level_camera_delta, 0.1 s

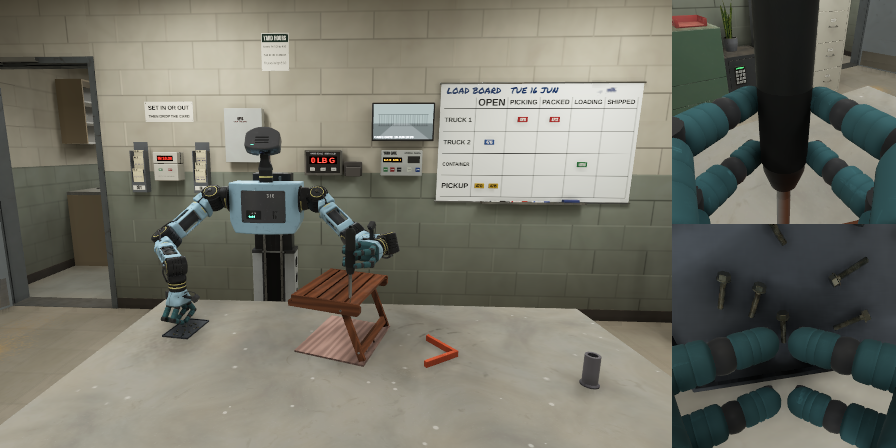R -561 617 1351, 0 100 0, -37 0 -93, 4, tips 19 -10 109, 19 10 109, -19 10 109, -19 -10 109. L 45 302 1109, -59 1 -81, -81 1 59, 22, tips 19 20 130, 19 -19 130, -19 -19 130, -19 20 130. Base. Camera 625, 0 18 98, 100 0 0

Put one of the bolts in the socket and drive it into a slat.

R500500500500500500499t500500500i500500500m500500500r500500500 L499500500500500500485t500478491i501536479m501537477r501463478 B500500500
